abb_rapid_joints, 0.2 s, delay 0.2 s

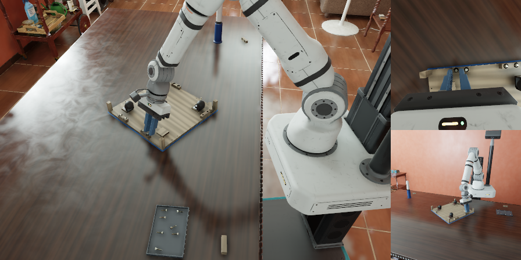R joints 24 38 113 40 25 -102, 566 -155 40, 26 19 -95, 67 -75 3, 16. Torso joints 455. Base. Camera 486 645 776, -7 -73 -68, -99 10 0
MoveAbsJ [23.7,38.2,112.7,40.4,25.3,-102.2], vmax, fine, tool0;
g_MoveTo 16.1;
Set_torso [455.0];
Set_base [0.0,0.0,0.0];

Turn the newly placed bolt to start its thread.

MoveAbsJ [19.7,38.8,108.5,15.1,28.7,-74.9], vmax, fine, tool0;
